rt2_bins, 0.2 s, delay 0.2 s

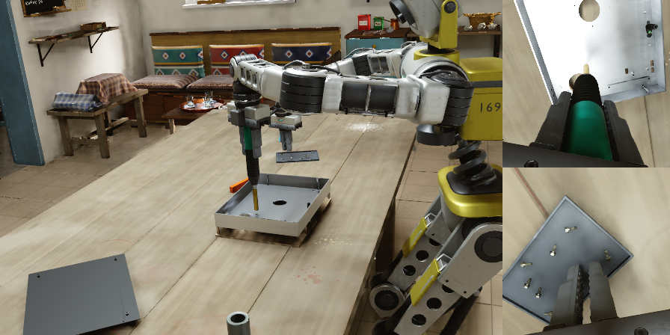R 463 -474 37, -2 -4 -100, 88 -48 0, 8. L 485 73 209, -1 1 -100, -76 65 1, 31. Base. Camera 238 1359 647, 18 -92 -34, -98 -16 -7

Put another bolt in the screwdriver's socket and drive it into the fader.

0 127 128 128 127 127 130 234 128 128 130 128 128 128 255 128 128 128
